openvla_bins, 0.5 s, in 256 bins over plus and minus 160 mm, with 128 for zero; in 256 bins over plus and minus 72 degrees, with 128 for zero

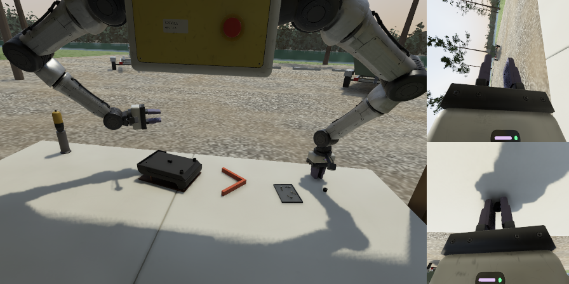R 450 141 990, -4 92 40, -99 2 -13, 14. L -235 -111 963, 95 -9 29, -3 92 40, 26. Base. Camera 1287, 3 -92 -40

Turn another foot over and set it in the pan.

102 105 122 134 129 141 0 175 145 140 127 151 138 70 128 128 128
